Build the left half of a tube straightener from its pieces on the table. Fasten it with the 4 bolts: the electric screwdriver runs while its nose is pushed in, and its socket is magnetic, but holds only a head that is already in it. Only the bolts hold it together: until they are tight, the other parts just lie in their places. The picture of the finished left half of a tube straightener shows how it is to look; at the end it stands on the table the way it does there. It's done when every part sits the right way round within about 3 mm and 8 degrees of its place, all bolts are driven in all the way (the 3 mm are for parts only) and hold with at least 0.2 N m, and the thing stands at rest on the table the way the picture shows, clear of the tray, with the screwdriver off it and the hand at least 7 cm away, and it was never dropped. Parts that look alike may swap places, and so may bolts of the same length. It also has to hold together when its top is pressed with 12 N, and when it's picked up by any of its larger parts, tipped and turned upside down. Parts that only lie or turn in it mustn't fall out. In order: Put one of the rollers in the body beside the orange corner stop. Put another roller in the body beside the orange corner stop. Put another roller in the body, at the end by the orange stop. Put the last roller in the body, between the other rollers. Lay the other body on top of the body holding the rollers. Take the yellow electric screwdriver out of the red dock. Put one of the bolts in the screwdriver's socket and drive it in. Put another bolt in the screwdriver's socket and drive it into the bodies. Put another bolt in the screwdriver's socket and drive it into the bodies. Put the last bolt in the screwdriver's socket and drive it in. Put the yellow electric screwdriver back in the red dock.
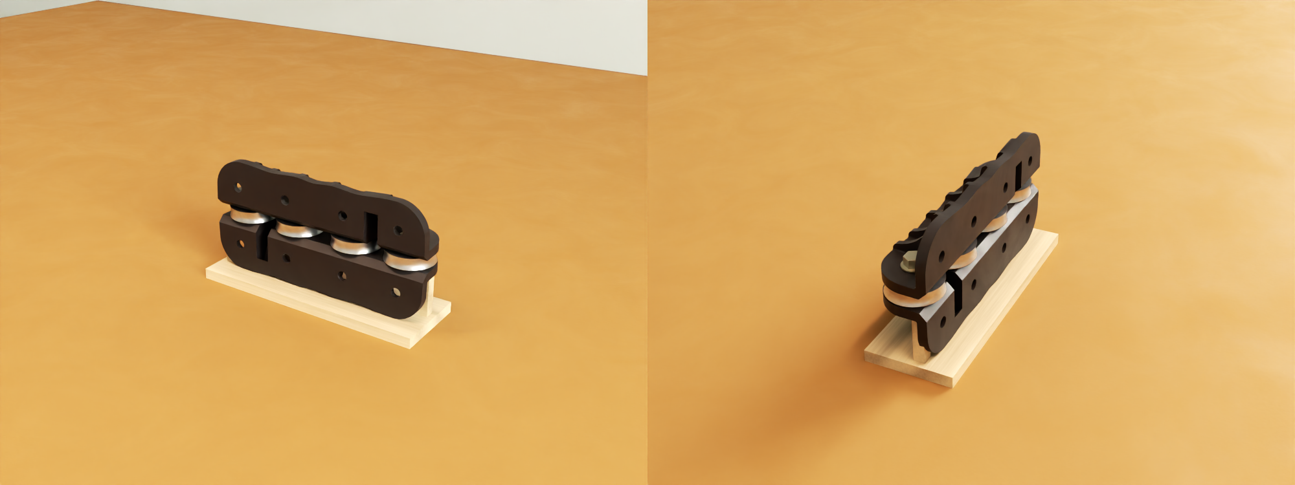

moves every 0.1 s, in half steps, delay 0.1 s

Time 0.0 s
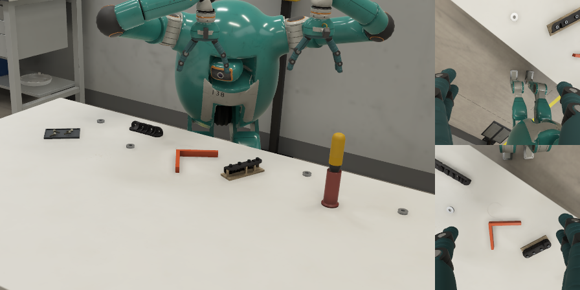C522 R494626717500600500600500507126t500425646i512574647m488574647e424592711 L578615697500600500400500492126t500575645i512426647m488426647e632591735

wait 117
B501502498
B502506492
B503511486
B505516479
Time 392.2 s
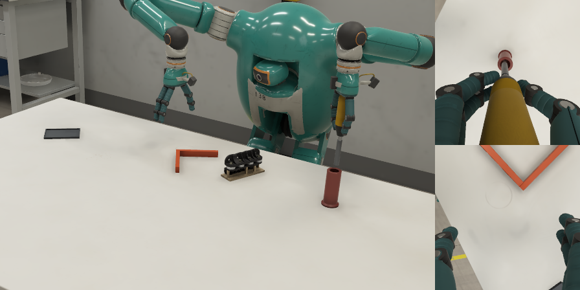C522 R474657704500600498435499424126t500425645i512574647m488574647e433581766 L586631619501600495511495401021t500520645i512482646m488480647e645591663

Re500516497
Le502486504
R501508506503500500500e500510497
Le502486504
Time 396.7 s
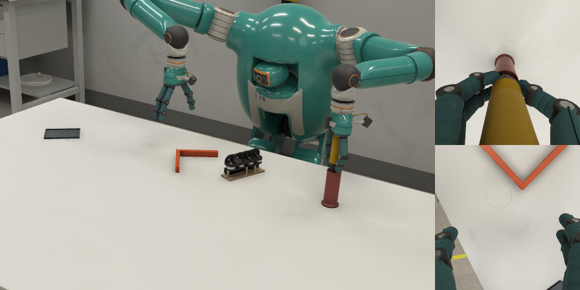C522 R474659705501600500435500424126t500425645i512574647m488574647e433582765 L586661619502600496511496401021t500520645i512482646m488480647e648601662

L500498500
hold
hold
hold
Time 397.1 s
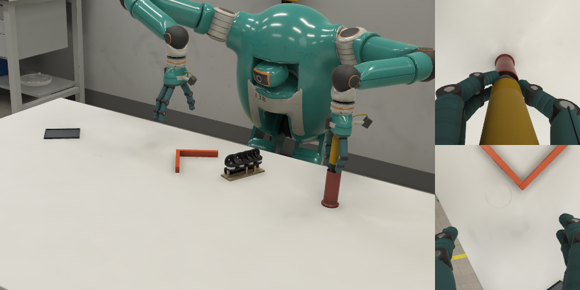C522 R474659705501600500435500424126t500425645i512574647m488574647e433582765 L586661619502600496511496401022t500520646i512482647m488480647e647601662

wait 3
L500500500t500489496i500507498m500509498
Lt500499500i500501500m500501500
Lt500501500i500499500m500499500
Lt500502500i500497500m500497500
L502500501498500499500t500503499i500496499m500496499
Lt500507499i500493499m500493499
Lt500515499i500484499m500484499
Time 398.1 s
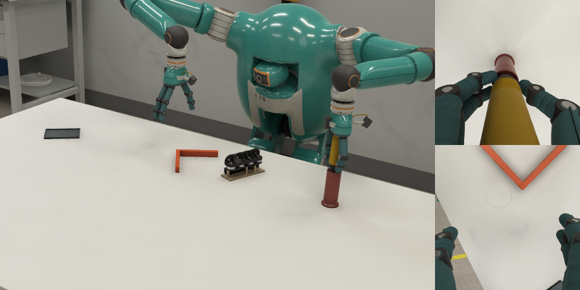C522 R474659705501600500435500424126t500425645i512574647m488574647e433582765 L586661619502600496510496401029t500524646i512478646m488477647e648601662

Lt500518500i500482500m500482500
Lt500513500m500487500
hold
hold
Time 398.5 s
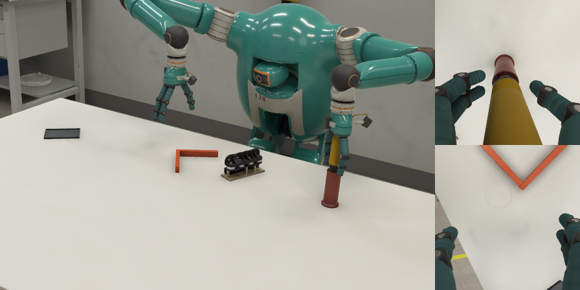C522 R474659705501600500435500424126t500425645i512574647m488574647e433582765 L586661620502600496511495401063t500541645i512461646m488460646e648601662

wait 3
L500498500
L500492500
L501476498
L500454497
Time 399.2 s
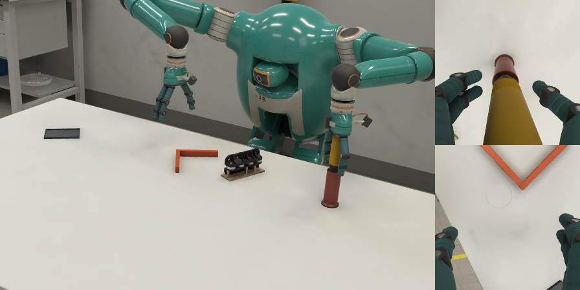C522 R474659705501600500435500424126t500425645i512574647m488574647e433582765 L586659620502600496511495401065t500542645i512459646m488459646e648600662

L498434499
L500422500
L500418500
L500414497
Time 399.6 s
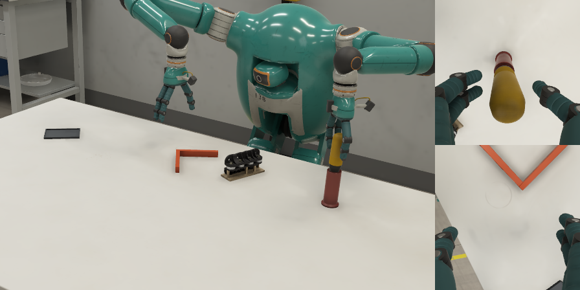C522 R474659705501600500435500424126t500425645i512574647m488574647e433582765 L586645619502600496511495401065t500542645i512459646m488459646e647595663

L497422497
L498444499
L500468500
hold
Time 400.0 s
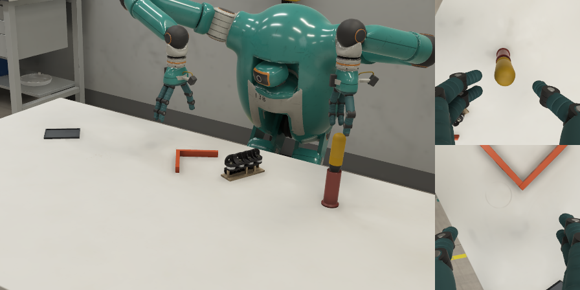C522 R474659705501600500435500424126t500425645i512574647m488574647e433582765 L586631619502600496511495401065t500542645i512459646m488459646e644591662

hold
hold
hold
hold
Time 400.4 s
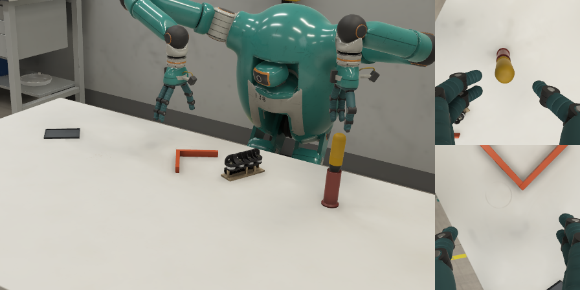C522 R474659705501600500435500424126t500425645i512574647m488574647e433582765 L586630619502600496511495401065t500542645i512459646m488459646e644591662

hold
hold
hold
hold
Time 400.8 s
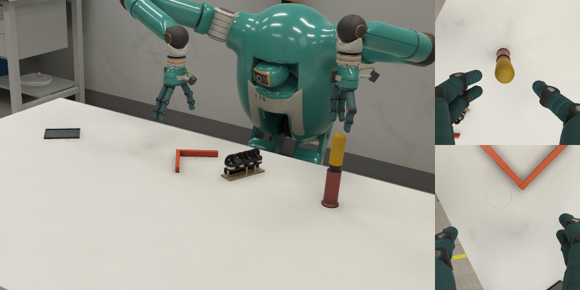C522 R474659705501600500435500424126t500425645i512574647m488574647e433582765 L586630619502600496511495401065t500542645i512459646m488459646e644591662

hold
hold
hold
hold
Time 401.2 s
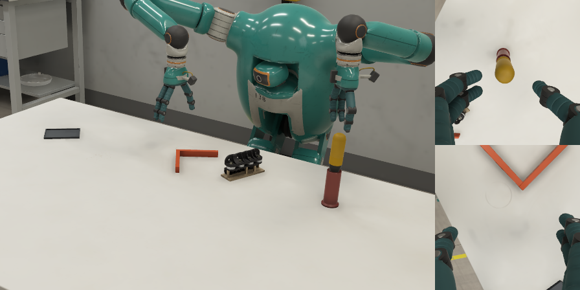C522 R474659705501600500435500424126t500425645i512574647m488574647e433582765 L586630619502600496511495401065t500542645i512459646m488459646e644591662

done
